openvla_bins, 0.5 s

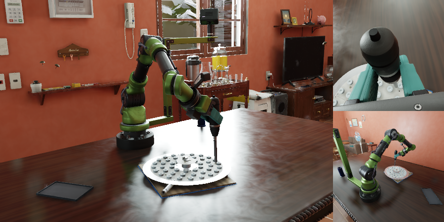R 159 25 1146, 62 47 63, 67 10 -73, 36. Camera 1228, -3 -98 -21

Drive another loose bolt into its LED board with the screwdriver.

131 131 126 132 127 133 72
